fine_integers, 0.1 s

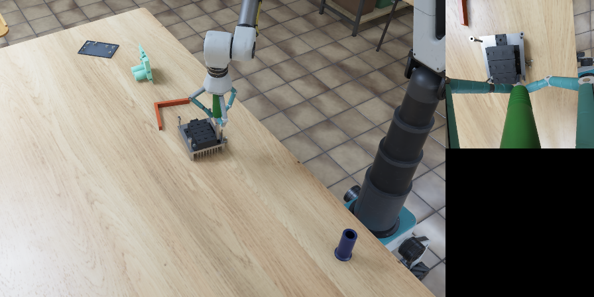R 510 -347 122, -1 0 -100, -70 71 0, 21, tips 0 -18 165, 15 8 165, -14 8 165. Base. Camera 1102 575 1141, -38 -58 -72, -84 54 1
50959,-34728,12236,11850,-29000,20,2068,0,-1756,16495,1494,814,16509,-1355,783,16524,0,0,0

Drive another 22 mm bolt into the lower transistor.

50802,-34661,11847,11752,-29034,-1,596,0,20,15433,-702,-696,14708,239,-227,15609,4,5,0
